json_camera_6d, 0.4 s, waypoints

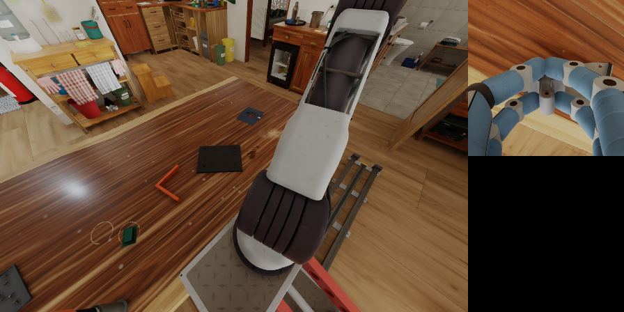R 404 -173 858, -1 64 77, 25 -74 62, 0, tips 18 -6 146, 18 5 145, -18 13 146, -18 -12 146. Base. Head -45 50. Camera 1376, 0 -64 -77
{"arm": {"position": [0.404, -0.173, 0.858], "rotation": [-0.968, -0.196, 0.156, 0.250, -0.741, 0.623], "gripper": 0.000, "thumb": [0.018, -0.006, 0.146], "index": [0.018, 0.005, 0.145], "middle": [-0.018, 0.013, 0.146], "ring": [-0.018, -0.012, 0.146]}, "base": [0.000, 0.000, 0.000], "head": [-0.785, 0.873]}

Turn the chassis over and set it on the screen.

{"arm": {"position": [0.404, -0.173, 0.858], "rotation": [-0.968, -0.195, 0.157, 0.251, -0.741, 0.623], "gripper": 0.000, "thumb": [0.018, 0.003, 0.141], "index": [0.018, -0.009, 0.138], "middle": [-0.018, -0.002, 0.139], "ring": [-0.018, 0.003, 0.139]}, "base": [0.000, 0.036, 0.000], "head": [-0.784, 0.873]}
